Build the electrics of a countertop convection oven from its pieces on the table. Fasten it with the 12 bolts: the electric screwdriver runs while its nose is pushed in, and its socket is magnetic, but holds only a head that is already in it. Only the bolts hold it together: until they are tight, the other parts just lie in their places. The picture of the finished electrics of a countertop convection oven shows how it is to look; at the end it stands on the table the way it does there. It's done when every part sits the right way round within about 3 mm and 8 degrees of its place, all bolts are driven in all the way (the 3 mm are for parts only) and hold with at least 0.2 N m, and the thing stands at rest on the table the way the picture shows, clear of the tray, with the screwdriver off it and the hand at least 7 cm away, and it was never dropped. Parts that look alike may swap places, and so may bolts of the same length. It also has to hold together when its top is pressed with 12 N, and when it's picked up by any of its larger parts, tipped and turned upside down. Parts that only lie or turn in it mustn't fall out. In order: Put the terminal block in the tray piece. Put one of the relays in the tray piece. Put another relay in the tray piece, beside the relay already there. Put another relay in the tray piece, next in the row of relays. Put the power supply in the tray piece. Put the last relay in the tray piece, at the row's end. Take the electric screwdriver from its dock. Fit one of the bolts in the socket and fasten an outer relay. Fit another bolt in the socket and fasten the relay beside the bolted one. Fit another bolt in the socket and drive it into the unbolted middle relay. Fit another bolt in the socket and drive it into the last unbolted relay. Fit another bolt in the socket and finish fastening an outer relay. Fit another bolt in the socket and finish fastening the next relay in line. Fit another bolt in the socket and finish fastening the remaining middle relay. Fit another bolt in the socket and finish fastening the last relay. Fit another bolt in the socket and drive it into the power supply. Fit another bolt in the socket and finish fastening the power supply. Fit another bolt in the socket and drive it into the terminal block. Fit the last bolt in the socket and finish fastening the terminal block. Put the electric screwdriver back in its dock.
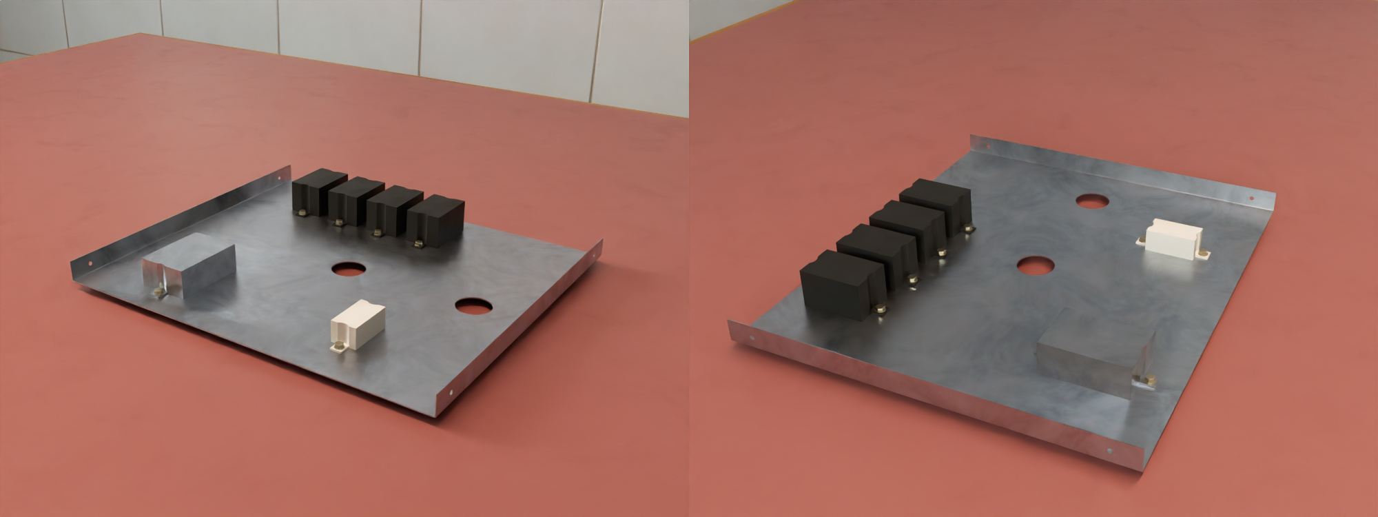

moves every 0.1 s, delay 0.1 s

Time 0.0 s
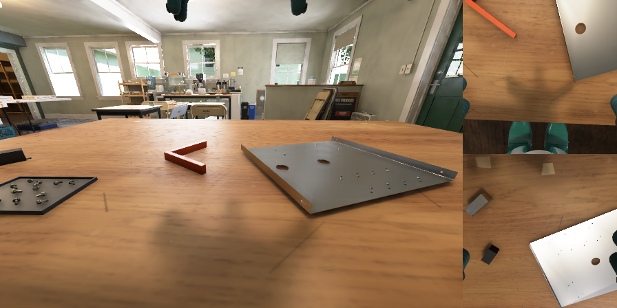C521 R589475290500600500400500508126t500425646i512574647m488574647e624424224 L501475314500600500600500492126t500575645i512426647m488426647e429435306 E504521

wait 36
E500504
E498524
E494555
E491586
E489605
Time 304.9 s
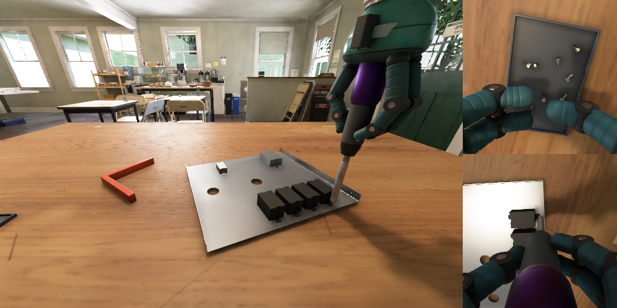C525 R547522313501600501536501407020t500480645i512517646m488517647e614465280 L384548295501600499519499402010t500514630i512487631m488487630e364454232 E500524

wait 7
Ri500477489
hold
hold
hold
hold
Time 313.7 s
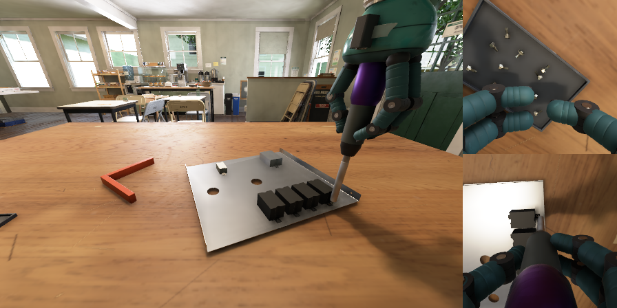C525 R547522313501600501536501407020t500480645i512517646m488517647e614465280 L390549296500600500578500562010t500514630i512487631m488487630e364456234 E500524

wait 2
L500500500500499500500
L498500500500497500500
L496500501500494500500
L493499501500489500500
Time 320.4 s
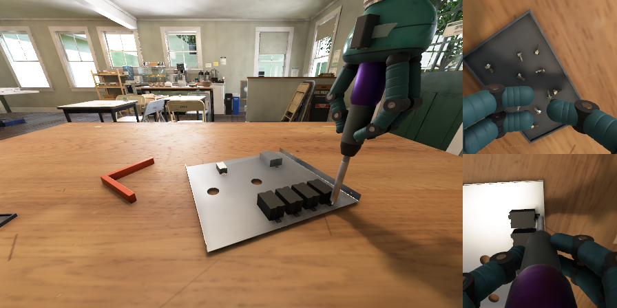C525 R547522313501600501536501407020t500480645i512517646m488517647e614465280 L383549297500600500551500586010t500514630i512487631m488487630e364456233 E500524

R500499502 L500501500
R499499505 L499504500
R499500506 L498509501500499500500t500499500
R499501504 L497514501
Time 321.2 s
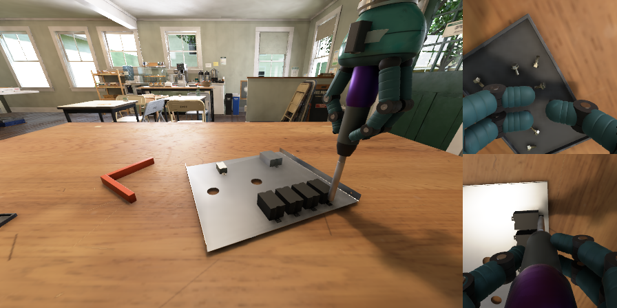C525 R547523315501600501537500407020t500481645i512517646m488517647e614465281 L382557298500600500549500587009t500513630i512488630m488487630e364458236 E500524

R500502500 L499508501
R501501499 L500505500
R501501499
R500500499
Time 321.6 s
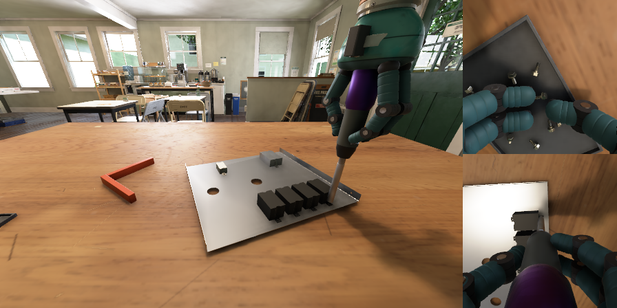C525 R547524315501600501537500407020t500481646i512517646m488517647e614466281 L381561298500600500549500587009t500513630i512488630m488487630e365460238 E500524

Rt500531484
hold
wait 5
L500501499
R500500500 L500502499
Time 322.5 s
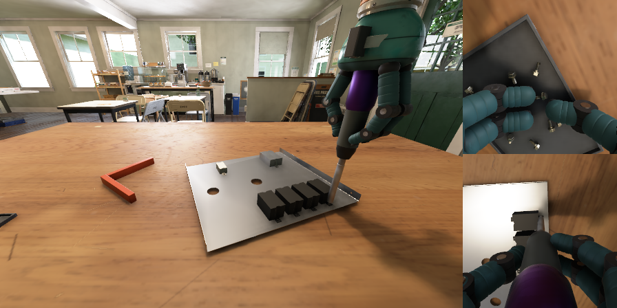C525 R547524315501600501537501407020t500481645i512517646m488517647e614466281 L381561298500600500549500587009t500513630i512488630m488487630e364460238 E500524

L501503500
R500499500 L501503500
L500503500
L499503500
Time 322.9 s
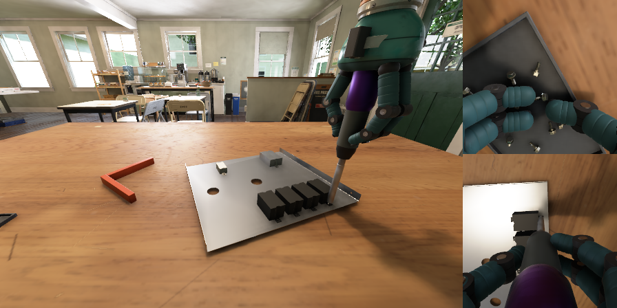C525 R547524315501600501536501407020t500481645i512517646m488517647e614466281 L382562297500600500549500587009t500513630i512488630m488487630e365461238 E500524

L500502500
L500500500m500501500
hold
Li500499500
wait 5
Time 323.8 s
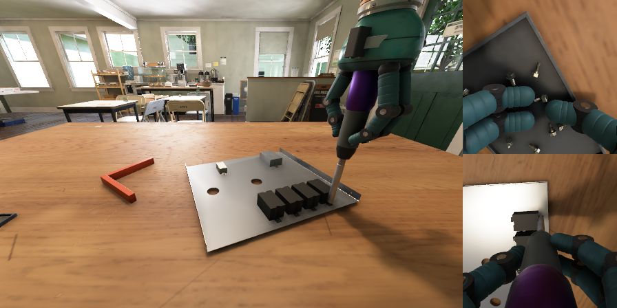C525 R547524315501600501537501407020t500481645i512517646m488517647e614466281 L382562297500600500549500587008t500513629i512488630m488488630e364461239 E500524

L499500500
hold
L499500499500499500500
hold
L500500500
hold
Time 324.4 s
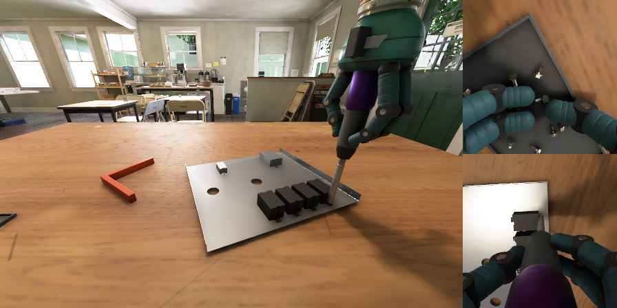C525 R547524315501600501536501407020t500481645i512517646m488517647e614466281 L381562297500600500548500588008t500513629i512488630m488488630e364461238 E500524

Lt500497500i500503500m500503500
Lt500495500i500505500m500505500
hold
Lt500496500i500505500m500505500
Lt500496500i500505500m500504500
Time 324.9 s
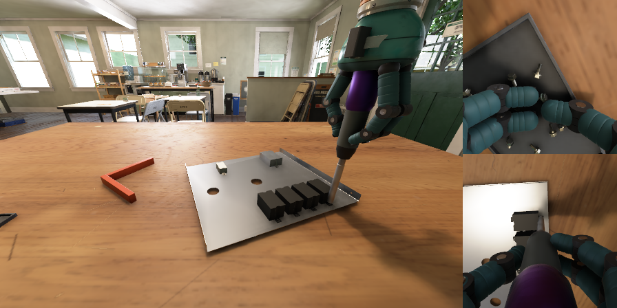C525 R547524315501600501536501407020t500481645i512517646m488517647e614466281 L381562297500600500548500588000t500509629i512491630m488492630e364461238 E500524

Lt500501500i500501500m500501500
Lt500501500m500499500
Lt500500499i500500499m500501500
Lt500499500i500501500m500501500
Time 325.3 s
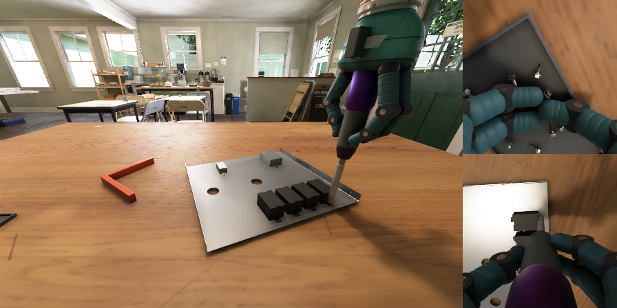C525 R547524315501600501536501407020t500481645i512517646m488517647e614466281 L381562297500600500548500588000t500508629i512494630m488495630e364461238 E500524

hold
hold
hold
hold
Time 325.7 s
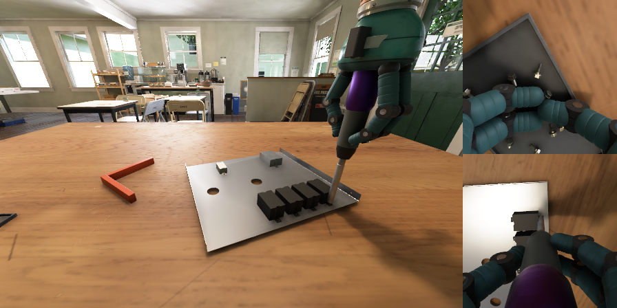C525 R547524315501600501536501407020t500481645i512517646m488517647e614466281 L381562297500600500548500588000t500507629i512495630m488495630e364461238 E500524

hold
hold
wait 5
Lt500499499
Lt500497498i500502499m500502499
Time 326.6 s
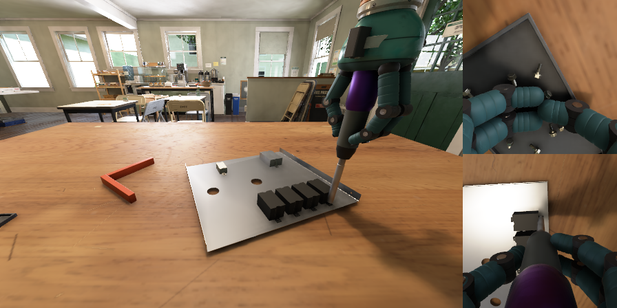C525 R547524315501600501536501407020t500481645i512517646m488517647e614466281 L381562297500600500548500588000t500507629i512495630m488495630e364461238 E500524

Lt500495497i500503498m500504498
L500498500i500503498
L500496500t500498499i500501499m500502499
L501494500
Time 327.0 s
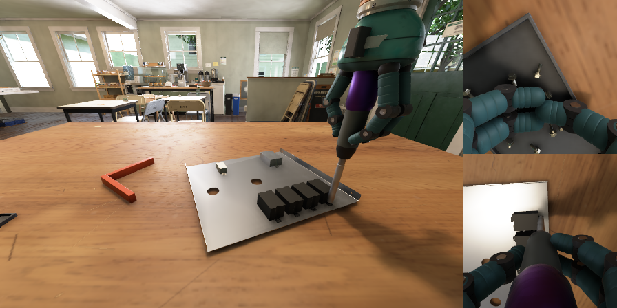C525 R547524315501600501536501407020t500481645i512517646m488517647e614466281 L381562297500600500548500588000t500505628i512496630m488497630e364461238 E500524

L501493500
L501491499
L500490499
L500493500
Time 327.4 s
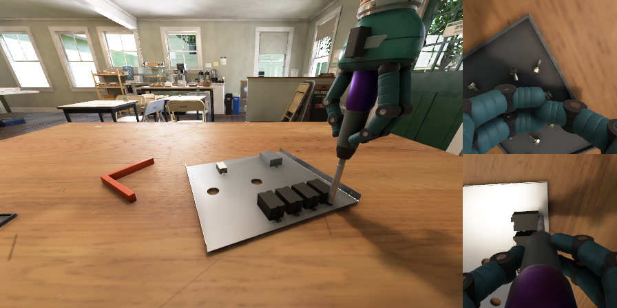C525 R547524315501600501536501407020t500481645i512517646m488517647e614466281 L382559297500600500548500588000t500505628i512496630m488497630e364459237 E500524

hold
hold
hold
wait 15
L501500500501502500500
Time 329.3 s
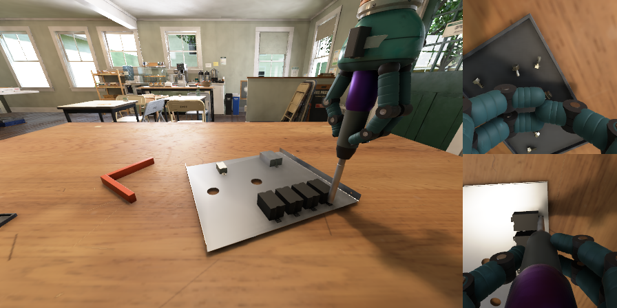C525 R547524315501600501536501407020t500481645i512517646m488517647e614466281 L382557297500600500548500588000t500505628i512496630m488497630e364459237 E500524

R499500499 L503500501502504500500
R499501499 L508498502503508500500
R500503499 L512497503505513500500
R500504499 L516496503507518499500
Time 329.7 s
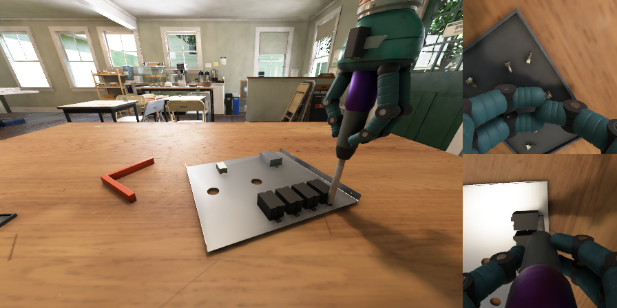C525 R547524315501600501537501407020t500481645i512517646m488517647e614466281 L384557298500600503556497583000t500505628i512496630m488497630e364458236 E500524

R500505499 L520495502508522499500
R500506499i500478490 L521494502509524499500
R501506499 L520493502509524498500
L520493503508523497500
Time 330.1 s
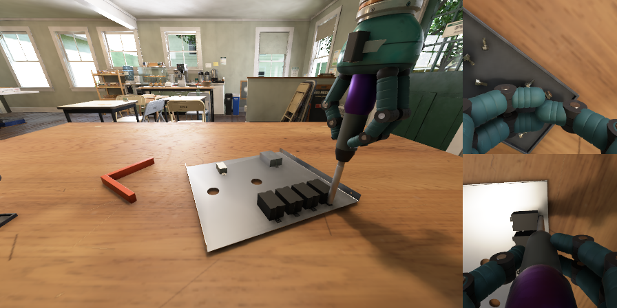C525 R547526314501600501537501407019t500481645i512517646m488517646e614467281 L393554300505599515580487559000t500505628i512496630m488497630e364457234 E500524

R500504499 L521494504508523496500
R499504499 L522496505508523495500
R499504500 L520497506507523495500
R499504501 L520496506506523494500
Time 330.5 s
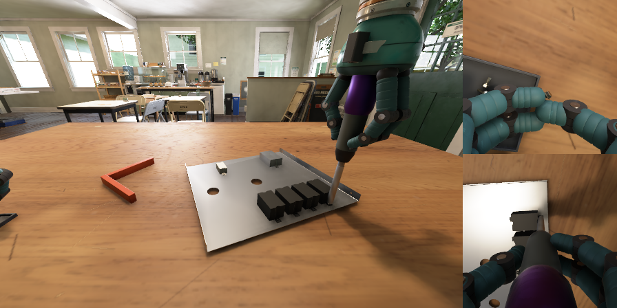C525 R547526314501600502536501407019t500481645i512517646m488517646e614467281 L402552302517596523594477526000t500505628i512496630m488497630e364455232 E500524

R500505502 L520495506506523493500
L520495506506524493500
R501504501 L520496505506524493500
R502504500 L521497505505524492500
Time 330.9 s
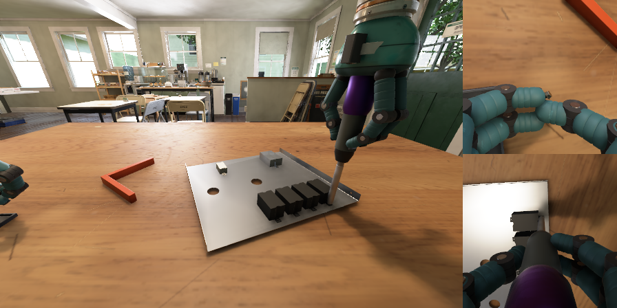C525 R547526315501600501537500407019t500481645i512518646m488517646e613467282 L411550304535591523594467490000t500505628i512496630m488497630e364457233 E500524

L520498505504524492500
R502504499 L520497506503523491500
R502505498 L520497506503520491500e503511517
L521497507503516491500
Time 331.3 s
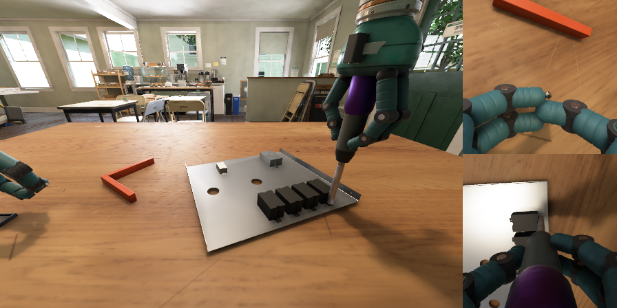C525 R547526315501600501537501407019t500481645i512517646m488517646e614467281 L420549306552584513580457457000t500505628i512496630m488497630e364461238 E500524

R500506500 L521497507502511492500
R500509500 L521501504501507492500
R500508500 L520498505501503491500
R501509500 L521498505501501491500
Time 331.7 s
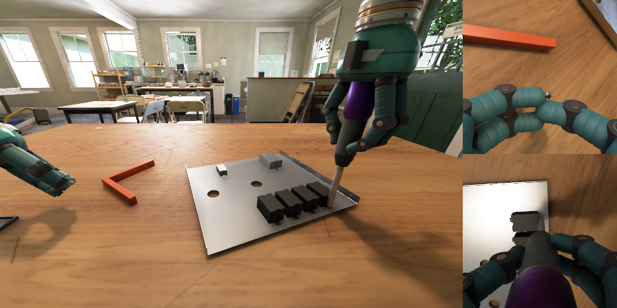C524 R548523313501600501535501406019t500481645i512517646m488517646e614463278 L430544309564577506566450444000t500505628i512496630m488497630e366463245 E500524

R501510500 L521498506501500491500
R501510500t500532483i500477490m500474489 L522498506501499490500
L522499506501499491500
L523500506501500491500e503511509
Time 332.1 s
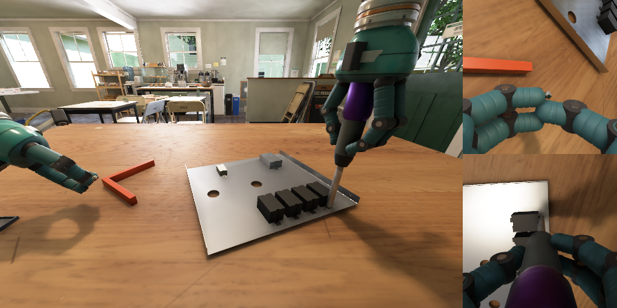C524 R548523313501600501535501406019t500481645i512518646m488518646e614463279 L440543311574567507558441444000t500505628i512496630m488497630e366468248 E500524

L522500505501500491500
R502510499 L521500505501500491500
L521498505501500491500
L522500505501500491500
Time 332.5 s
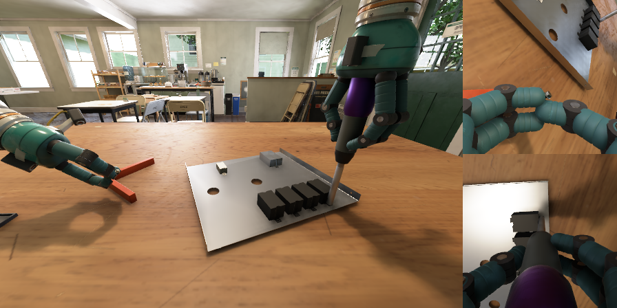C525 R547526315501600501537501407019t500481645i512518646m488518646e614467281 L449546313582556509550435443000t500505628i512496630m488497630e368477251 E500524

L522501505501500491500
L522501505501500491500
L521501506501500491500
R501509500 L519500506501500491500
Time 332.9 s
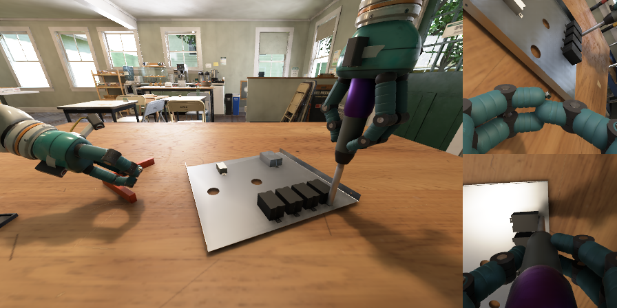C524 R549521313501600501535501406019t500481645i512518646m488518646e616461278 L461540315589544508540430441000t500505628i512496630m488497630e371479255 E500524

L517500504500500492500
L513501503500499494500
L509501503
L505501502501500499500
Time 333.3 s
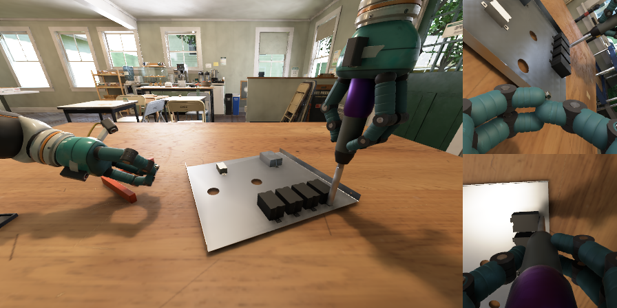C525 R547527315501600501537501407019t500481645i512518646m488518646e614467281 L465546317593535510534426442000t500505628i512496630m488497630e373493255 E500524

L502500501500500499500
hold
L500500501500500500500
hold
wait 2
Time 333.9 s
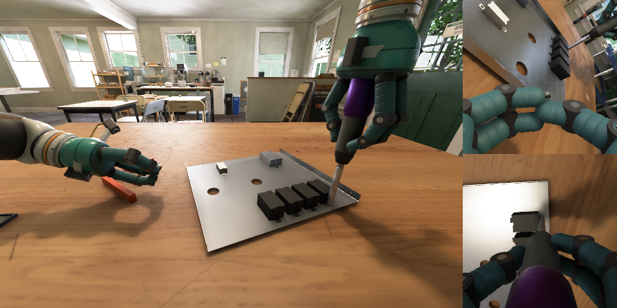C524 R549521313501600501535501406019t500481645i512518646m488518646e616461278 L468540317594534509532426441000t500505628i512496630m488497630e374488257 E500524

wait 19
R501507500
R500502500
R500498501
R500497501
R500499500m500474488
R500499500
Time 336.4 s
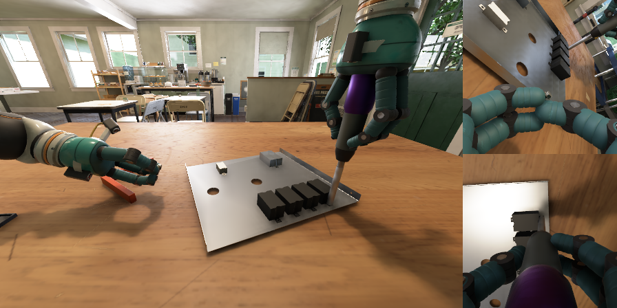C525 R547525315501600501537500407020t500481645i512518646m488518647e613467281 L466546317594534511533426441000t500505628i512496630m488497630e373494255 E500524

R500498500 L500501500
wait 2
R500499500
R500501500
R499503500
R499504500
R500506500
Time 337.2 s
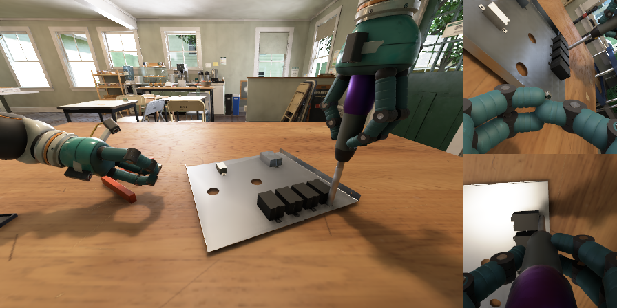C525 R547526315501600501537501407020t500481645i512518646m488518647e613467281 L466546317594534511533426441000t500505628i512496630m488497630e373494255 E500524

R501507500
R500508500
R500508500
hold
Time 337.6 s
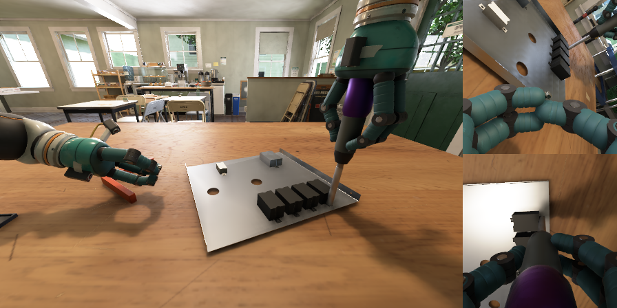C525 R547527315501600501537501407020t500481645i512518646m488518647e613468281 L466546317594534511533426441000t500505628i512496630m488497630e373494255 E500524

R500508500
hold
R501509499
hold
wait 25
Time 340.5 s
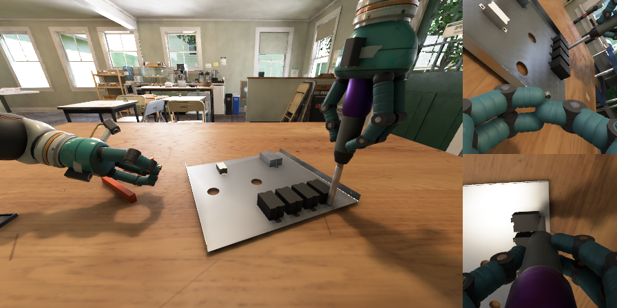C524 R549521313501600501535501406020t500481645i512518646m488518646e615462279 L468540317594534509532426441000t500505628i512496630m488497630e374488257 E500524

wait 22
R500507500
R500506500
R500503500
R501499499
R501494499
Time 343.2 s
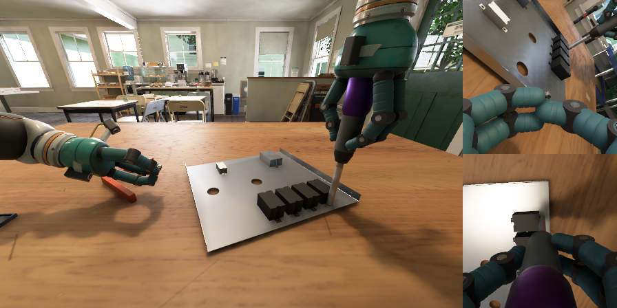C525 R547526315501600501536500407020t500481645i512518646m488518647e613467282 L466546317594534511533426441000t500505628i512496630m488497630e373494255 E500524

R500489499
R499480501500499501500
R497474502500497501500
R488474502501492502500
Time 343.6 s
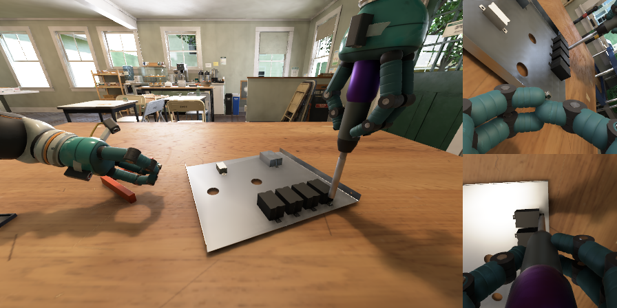C525 R547520315500600501537501407020t500481645i512518646m488518647e613465281 L466546317594534511533426441000t500505628i512496630m488497630e373494255 E500524

R476477502501485504500
R464482503500478506500
R456486504501474507500
R453488505502472507500e472500519
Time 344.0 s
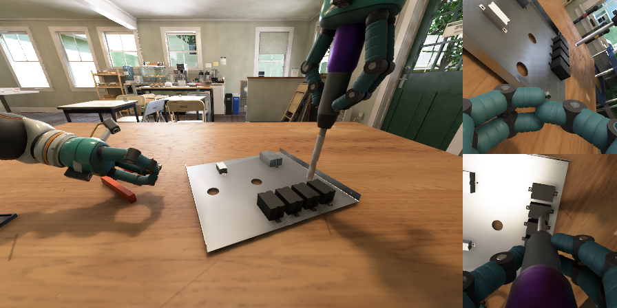C525 R535511316493600501560505420020t500481645i512518646m488518647e608463285 L466546317594534511533426441000t500505628i512496630m488497630e373494255 E500524

R455488505502472507500
R455487504503472508500
R456487503504472508500
R454486502506472508500
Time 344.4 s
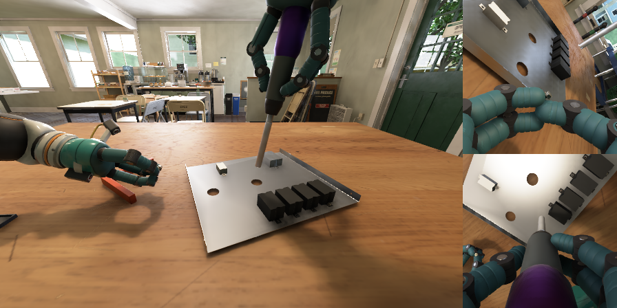C525 R514506318482598499586515452020t500481645i512518646m488518647e595464293 L466546317594534510533426441000t500505628i512496630m488497630e373494255 E500524

R453487501506472508500
R453487501507472509500
R454488502508473509500
R460492503507477507500
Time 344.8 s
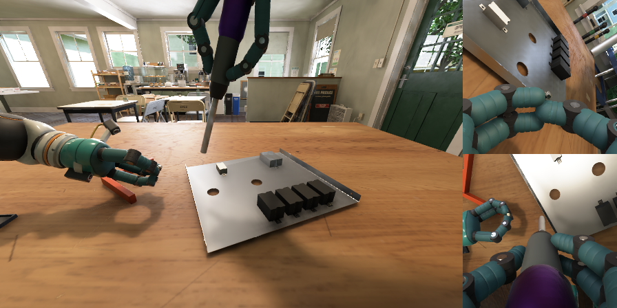C525 R494500318471596498595529494020t500481645i512518646m488518647e582465298 L466546317594534511533426441000t500505628i512496630m488497630e373494255 E500524

R466497503505482506500
R476506502503490504500
R486514501502496502500
R494515500
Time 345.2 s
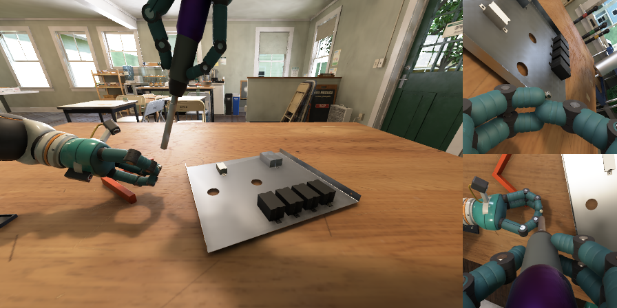C525 R480501319464593497592536517020t500481645i512518646m488518647e571467300 L466546317594534511533426441000t500505628i512496630m488497630e373494255 E500524

R497510499500499500500
R499504499
R500501499
hold
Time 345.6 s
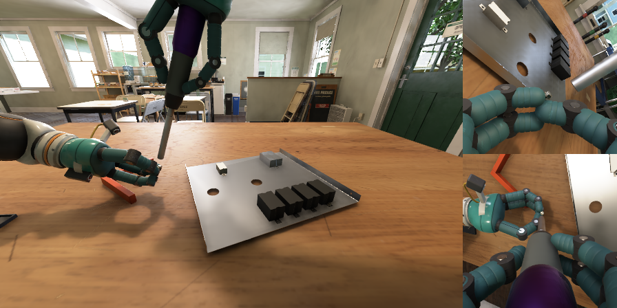C525 R479505319464593497592536518020t500481645i512518646m488518647e569469301 L466546317594534511533426441000t500505628i512496630m488497630e373494255 E500524

hold
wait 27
R499501501
R499503502
R498503503
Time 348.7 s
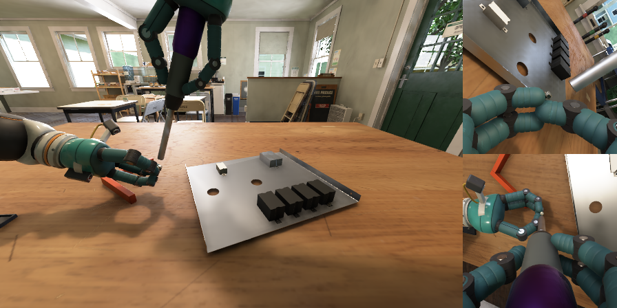C525 R479506319464593497592536518020t500481645i512518646m488518647e569469301 L466546317594534511533426441000t500505628i512496630m488497630e373494255 E500524

R498502504
R498503502
R498505500
R498504500 L500499500
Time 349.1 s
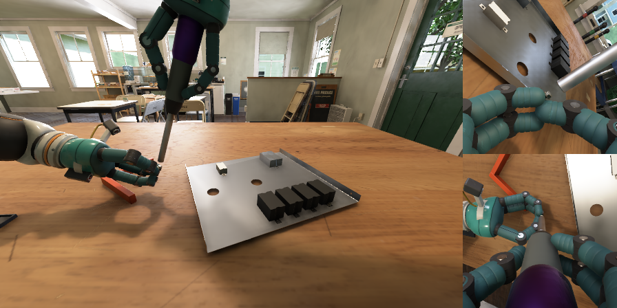C525 R478508320464593496592536518020t500481645i512518646m488518647e569470301 L466546317594534511533426441000t500505628i512496630m488497630e373494255 E500524

R498502500
R498502500
R499502500
R500501500501497500500
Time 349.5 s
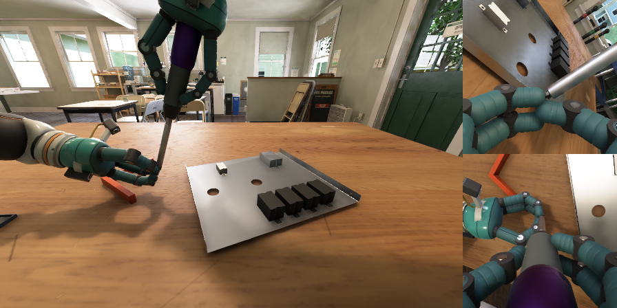C525 R477509320464593496592536518020t500481645i512518646m488518647e568471301 L466546317594534511533426441000t500505628i512496630m488497630e373494255 E500524

R500500500503493500500
R500500499507481501500 Lt500498499i500502499
R500500499512468502500
R500501499514462502500
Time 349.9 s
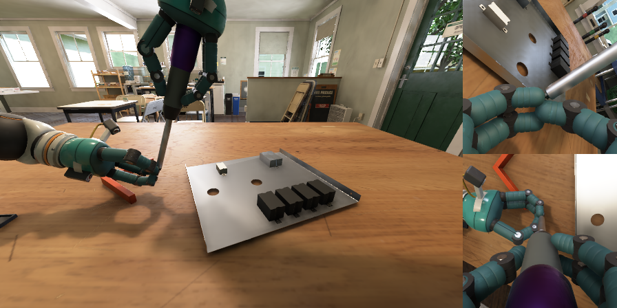C525 R477510320464593496585535539020t500481645i512518646m488518647e568472301 L466546317594534511533426441000t500505628i512495630m488497630e373494255 E500524

R500500500513465501500
R500500500504490500500
R500500500493521499500
R500500500486539499500
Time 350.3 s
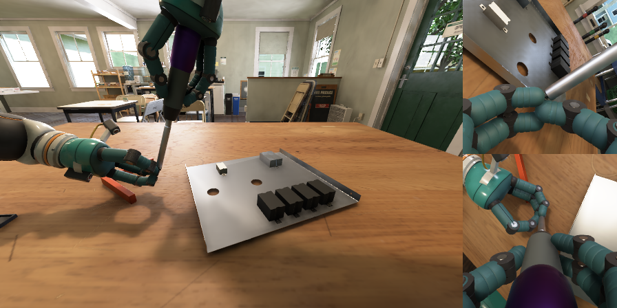C525 R477510320464593496570530565020t500481645i512518646m488518647e568473301 L466546317594534511533426441000t500505628i512495630m488497630e373494255 E500524

R499499500483545498500 Li500502499
R499500500483547498500
R499500500483547498500
R500500500483546498500
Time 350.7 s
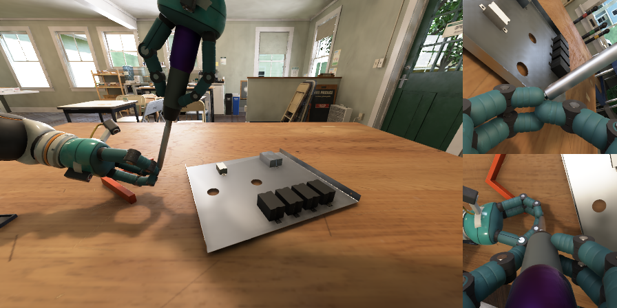C525 R477510320465594497594535499020t500481645i512518646m488518647e568472301 L465546317594534511533426441000t500505628i512495630m488497630e373494255 E500524

R500500500485542499500
R500500500494517500500
R500499500504490501500
R500499500505485501500 Li500503499m500502499
